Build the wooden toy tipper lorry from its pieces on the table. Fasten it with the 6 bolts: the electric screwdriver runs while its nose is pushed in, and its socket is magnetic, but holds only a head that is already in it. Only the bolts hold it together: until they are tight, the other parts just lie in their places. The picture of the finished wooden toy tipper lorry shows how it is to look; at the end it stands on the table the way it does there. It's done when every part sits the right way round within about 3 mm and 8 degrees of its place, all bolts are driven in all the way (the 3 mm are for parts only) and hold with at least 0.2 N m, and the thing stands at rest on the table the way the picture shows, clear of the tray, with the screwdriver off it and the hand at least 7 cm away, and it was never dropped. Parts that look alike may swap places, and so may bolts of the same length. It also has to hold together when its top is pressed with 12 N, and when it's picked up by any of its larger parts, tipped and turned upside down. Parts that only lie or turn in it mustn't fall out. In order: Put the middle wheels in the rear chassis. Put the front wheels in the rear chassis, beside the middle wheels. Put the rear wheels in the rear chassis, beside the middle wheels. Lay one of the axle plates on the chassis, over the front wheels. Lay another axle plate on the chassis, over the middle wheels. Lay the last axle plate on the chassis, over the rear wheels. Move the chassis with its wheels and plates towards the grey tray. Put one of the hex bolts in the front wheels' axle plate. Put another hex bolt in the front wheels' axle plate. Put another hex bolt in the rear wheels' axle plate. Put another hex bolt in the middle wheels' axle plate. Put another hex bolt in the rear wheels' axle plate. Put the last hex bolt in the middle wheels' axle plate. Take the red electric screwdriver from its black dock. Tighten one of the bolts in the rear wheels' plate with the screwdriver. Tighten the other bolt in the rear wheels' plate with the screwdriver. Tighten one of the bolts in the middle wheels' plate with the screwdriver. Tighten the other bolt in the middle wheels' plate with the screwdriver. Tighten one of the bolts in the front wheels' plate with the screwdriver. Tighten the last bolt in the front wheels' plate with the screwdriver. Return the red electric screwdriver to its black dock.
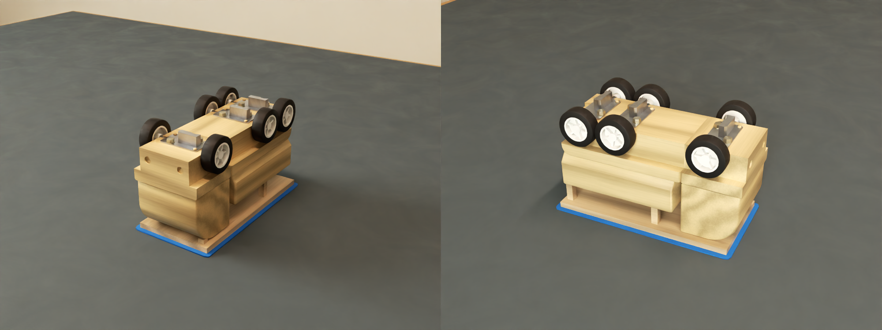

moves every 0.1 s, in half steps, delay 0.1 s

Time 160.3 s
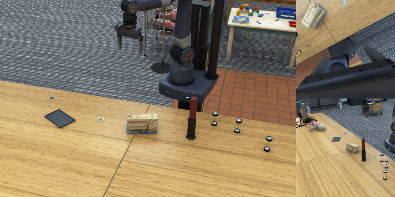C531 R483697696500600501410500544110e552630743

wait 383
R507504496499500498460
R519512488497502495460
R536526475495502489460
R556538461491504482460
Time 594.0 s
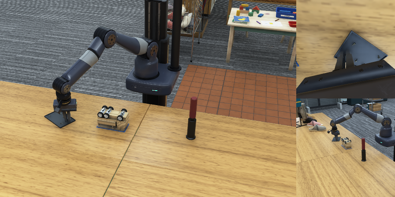C531 R402776649499599516401501490006e450679698

hold
hold
hold
hold
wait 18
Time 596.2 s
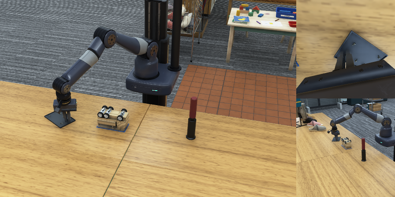C531 R402776649499599516401501490006e450679698

hold
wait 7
R503490501498498501500
R503474501496496501500
R509452496489490500500
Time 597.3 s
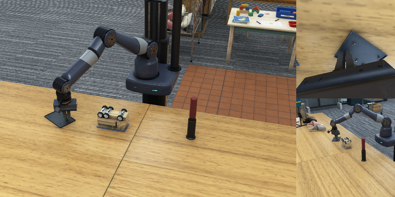C531 R402775649499599515401500489006e451678698

R520430490479480495500
R536420488467470491500
R556418485459460488500
R577428484455456483500
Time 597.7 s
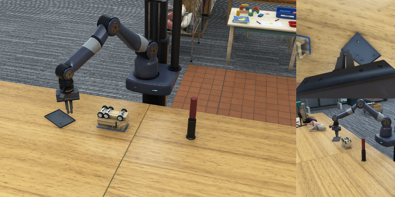C531 R408760647502600496404501471006e455665705

R593440486453452477500
R602454487455450472500
R610464484455446466500
R614474485457446460500
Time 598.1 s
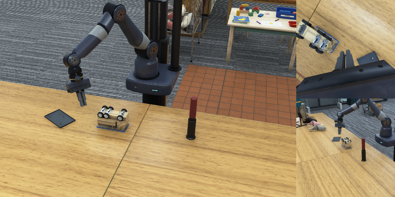C531 R429748643527591468422501438006e462652716

R618478490462448456500
R621480493468450454500
R621484493472452455500
R613490494480458458500
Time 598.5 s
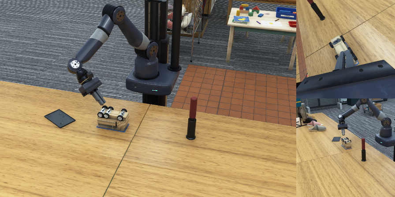C531 R455744641565566464451501413006e461653714

R603502495486464463500
R574514498490474474500
R537526501494484485500
R510522503
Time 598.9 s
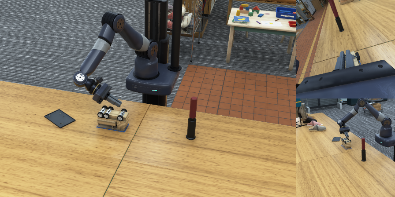C531 R474745640586546476473500404006e461661705

R503510501501498497500
R501502502
hold
hold
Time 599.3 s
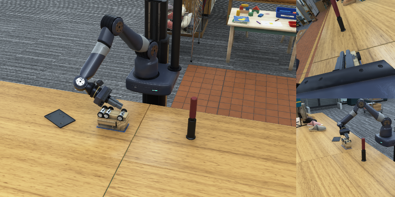C531 R474748640587544478475501403006e460664703

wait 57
R501504502
R501514504
R501520504
R501522502
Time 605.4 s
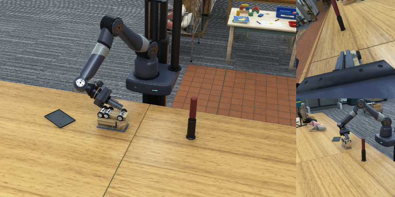C531 R474750640587544478475501403006e459665702

R501516502
R503508501
R503504501
hold
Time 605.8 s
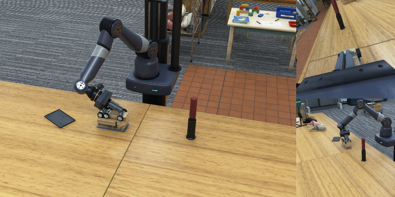C531 R474753640587544478475501403006e458667701

hold
R499500503
hold
R500502504
hold
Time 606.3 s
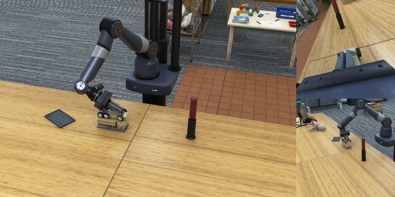C531 R474753640587544478475501403006e458667701

hold
hold
hold
hold
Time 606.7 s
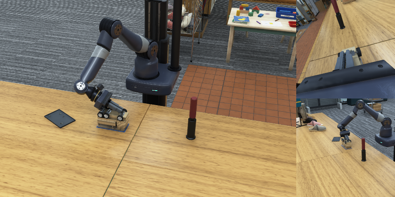C531 R474754640587544478475501403006e458667701

hold
hold
hold
R501502502
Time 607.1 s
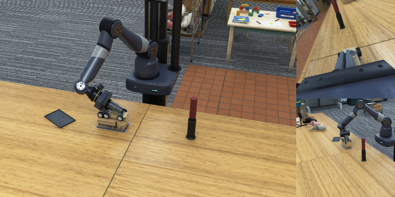C531 R474754640587544478475501403006e458667701

R501504502
R501504502
R501504502
hold
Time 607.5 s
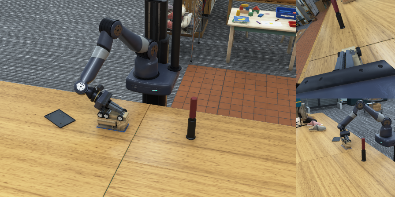C531 R474754640587544478475501403006e458668701

hold
hold
hold
hold
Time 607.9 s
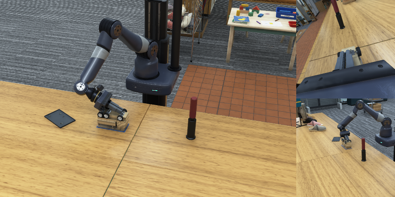C531 R474754640587543477475500403006e458668701

R501502504501500502514
R501502504501500502504
hold
R501500502
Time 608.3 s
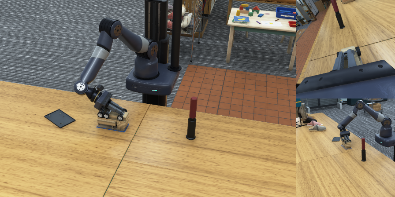C531 R474755640587544477475500403010e458668701

hold
hold
hold
hold
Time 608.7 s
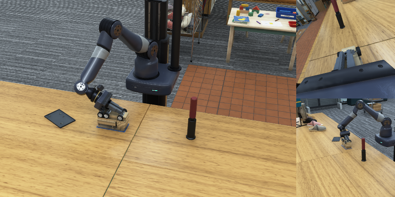C531 R474755640587544477475500403010e458668701

hold
hold
hold
hold
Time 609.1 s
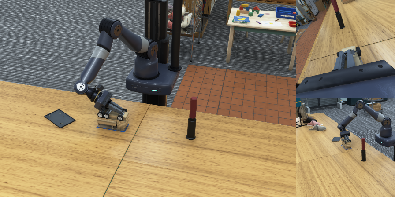C531 R474755640587544477475500403010e458668701

hold
hold
hold
hold
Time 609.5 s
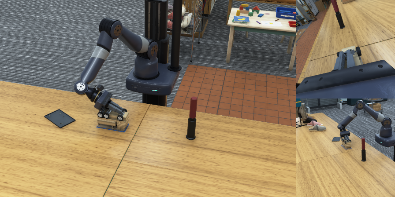C531 R474755640587544477475500403010e458668701

hold
hold
hold
hold
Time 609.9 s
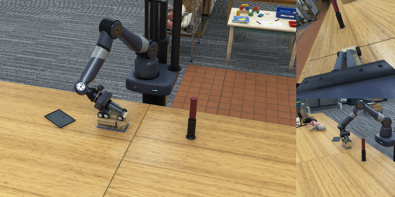C531 R474755640587544477475500403010e458668701

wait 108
R500498500
R500496500
R498492501
R496488501
R496484500
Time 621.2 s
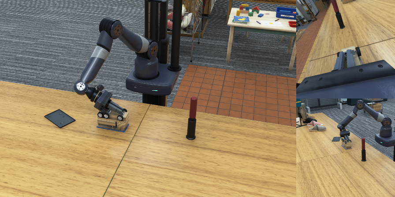C531 R474754640587544478475501403010e458667701

R496482500
R494478502
R487474505501498504500
R461480515502496512500
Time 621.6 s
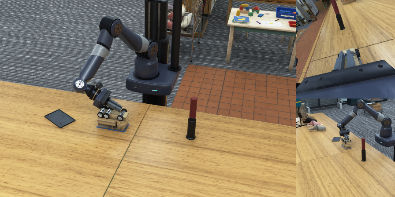C531 R473750640587544478475501403010e458666702

R433490525503494520500
R413498531505490526500
R406504533508488531500
R402508535507488536500
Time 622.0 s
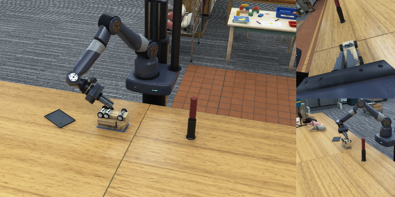C531 R459748644581556483480500402010e456664706

R399510534507486540500
R397508532505486543500
R394506531504486544500
R397508532504484544500
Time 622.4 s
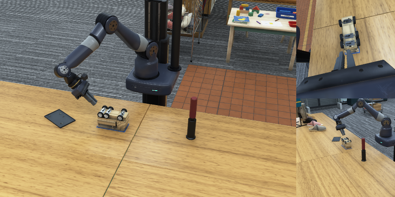C531 R437750652562578494489501401010e452664709

R397512532504484544500
R399518534502486544500
R403524532499486543500
R404530530498486539500
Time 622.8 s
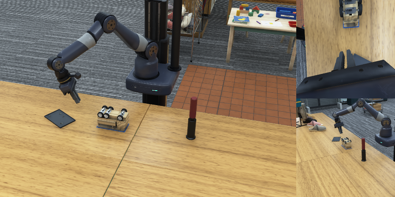C531 R414753658535594501500501400010e450664711

R409540526499488537500
R428556519499490532500
R452566514497492527500
R475556507498494518500
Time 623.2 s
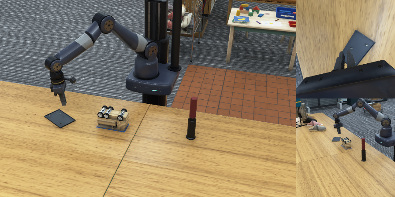C531 R395761664509600502509501400010e447666713

R493536505499496509500
R501518502
hold
hold
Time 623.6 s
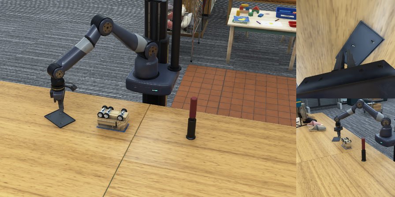C531 R391770665501600501512501401010e446668712

hold
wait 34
R494500500
R483502500
R482512503
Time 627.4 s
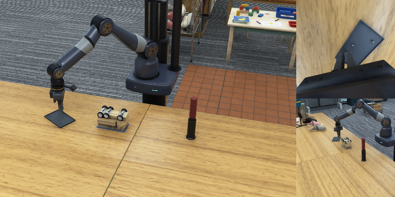C531 R390771665500600501512501401010e446668712

R491526504
R499526503
R501516502
R501510502
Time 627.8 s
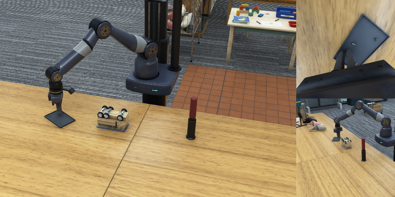C531 R388775665501600501512501401010e443672711

R501506502
R503504501
R503502501500500500490
hold
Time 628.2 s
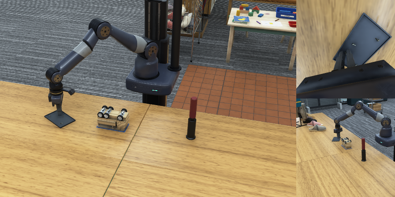C531 R388776665500600501512501401010e443672710

R501502502
hold
hold
hold
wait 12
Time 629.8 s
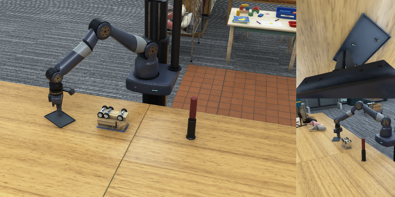C531 R388776665500600501512501401006e443673710

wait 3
R501500502
R501494502
R498486501
R492486495
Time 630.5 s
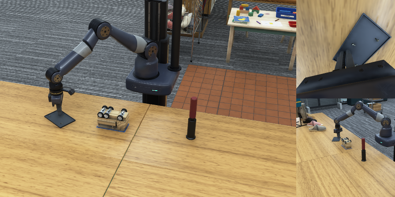C531 R388776665501600501512501401006e443672710

R486494490
R489506493
R495512498
hold
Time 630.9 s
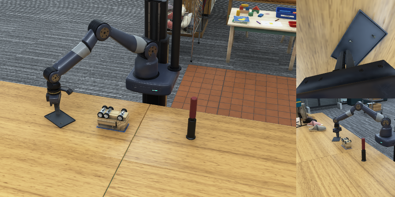C531 R386775663501600501512501401006e442674710

hold
hold
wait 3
R503500501498500501515
R503500501498500501504
